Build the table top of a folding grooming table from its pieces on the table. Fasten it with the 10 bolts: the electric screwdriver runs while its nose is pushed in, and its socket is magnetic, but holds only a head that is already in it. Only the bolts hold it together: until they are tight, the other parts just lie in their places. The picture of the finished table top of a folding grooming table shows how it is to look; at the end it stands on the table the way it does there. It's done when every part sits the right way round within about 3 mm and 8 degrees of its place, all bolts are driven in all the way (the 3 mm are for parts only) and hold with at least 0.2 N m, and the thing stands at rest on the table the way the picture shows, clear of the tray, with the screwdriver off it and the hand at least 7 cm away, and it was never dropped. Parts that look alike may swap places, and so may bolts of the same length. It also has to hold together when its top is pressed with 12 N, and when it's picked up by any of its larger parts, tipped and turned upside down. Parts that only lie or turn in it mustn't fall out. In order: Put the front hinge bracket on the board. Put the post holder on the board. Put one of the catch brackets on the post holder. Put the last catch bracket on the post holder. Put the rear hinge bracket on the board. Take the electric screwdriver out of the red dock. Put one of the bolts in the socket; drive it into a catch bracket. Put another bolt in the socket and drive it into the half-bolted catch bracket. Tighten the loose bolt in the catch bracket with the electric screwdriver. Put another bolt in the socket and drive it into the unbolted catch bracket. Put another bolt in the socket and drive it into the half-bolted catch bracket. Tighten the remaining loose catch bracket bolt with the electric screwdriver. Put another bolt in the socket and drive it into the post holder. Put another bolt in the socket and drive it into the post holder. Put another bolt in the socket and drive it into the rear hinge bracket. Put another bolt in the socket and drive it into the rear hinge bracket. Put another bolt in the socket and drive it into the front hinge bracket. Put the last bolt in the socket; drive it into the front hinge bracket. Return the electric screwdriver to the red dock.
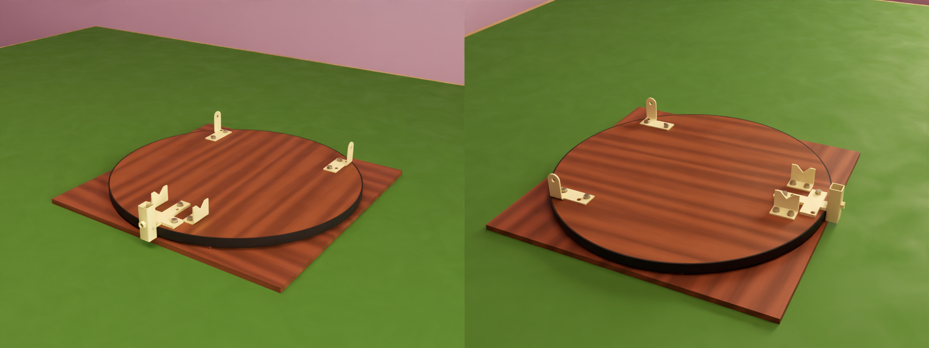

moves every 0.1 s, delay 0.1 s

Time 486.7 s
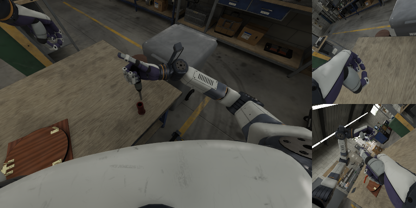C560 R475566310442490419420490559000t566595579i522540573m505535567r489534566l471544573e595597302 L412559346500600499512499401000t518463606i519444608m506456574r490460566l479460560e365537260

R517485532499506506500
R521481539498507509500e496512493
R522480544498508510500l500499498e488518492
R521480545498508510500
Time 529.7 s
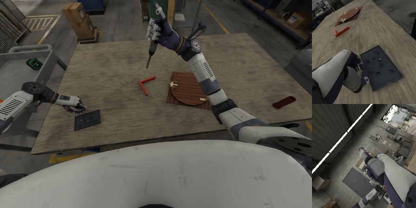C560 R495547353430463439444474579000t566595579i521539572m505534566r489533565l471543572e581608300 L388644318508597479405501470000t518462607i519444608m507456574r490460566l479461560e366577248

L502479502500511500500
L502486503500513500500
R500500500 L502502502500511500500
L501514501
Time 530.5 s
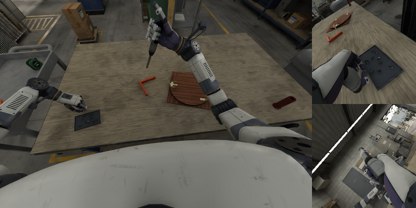C560 R495547354430463439444474579000t566595579i521539572m505534566r489533565l471543572e581608300 L389644320505597478401502487000t518462607i519444608m507456574r490460566l479461560e369579253

hold
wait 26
L500500499
L501504495500501500500
L502510490
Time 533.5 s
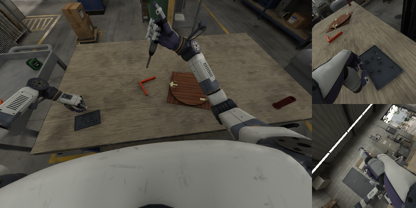C560 R495547354430463439444474579000t566595579i521539572m505534566r489533565l471543572e581608300 L389645319504597478401501487000t518462607i519444608m507456574r490460566l479461560e369579253

L502514490
L500514494
L500510498
hold
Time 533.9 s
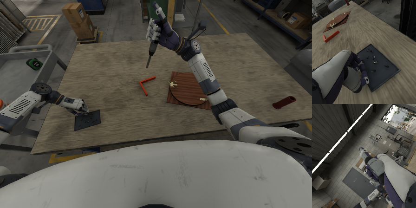C560 R495547354430463439444474579000t566595579i521539572m505534566r489533565l471543572e581608300 L390650316504597478401502487000t518462607i519444608m507456574r490460566l479461560e369581251

hold
hold
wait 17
L500501499
L500504499
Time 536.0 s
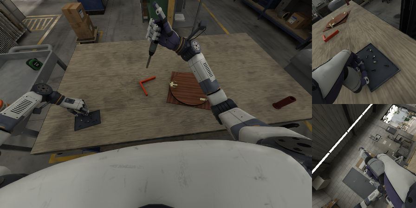C560 R495547354430463439444474579000t566595579i521539572m505534566r489533565l471543572e581608300 L390650316504597478401501487000t518462607i519444608m507456574r490460566l479461560e369581251

L500506500
L500506500
L501505500
L501505500
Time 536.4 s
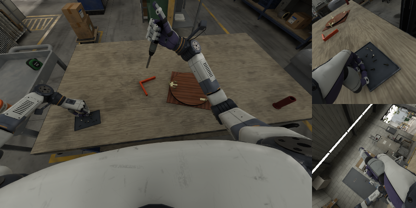C560 R495547354430463439444474579000t566595579i521539572m505534566r489533565l471543572e581608300 L390652316504597478401502487000t518462607i519444608m507456574r490460566l479461560e369582251

L500500500
hold
Lt499501500
hold
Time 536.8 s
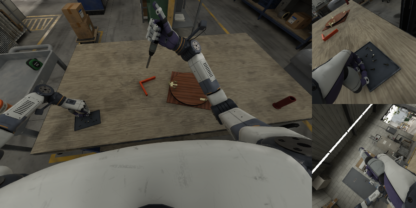C560 R495547354430463439444474579000t566595579i521539572m505534566r489533565l471543572e581608300 L390653316504597478401501487000t518462606i519444608m507456574r490460566l479461560e369582252

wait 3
Lt500501501
hold
hold
L500501500t499500501i500501501
Lt500496500i501504500
Lt500496500i501505500
Lt500496500
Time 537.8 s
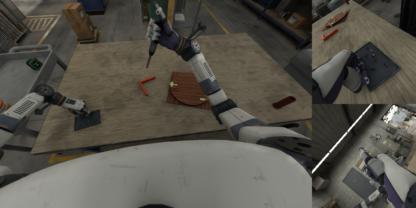C560 R495547354430463439444474579000t566595579i521539572m505534566r489533565l471543572e581608300 L390653316504597478401501487000t518461606i519445608m507456574r490460566l479461560e369582252

Lt500500499i500501499
L500500500t500498498i500503498m500500497r500500497l500500498
L500498500
L500494500t500497498m500500497r500500497l501500497
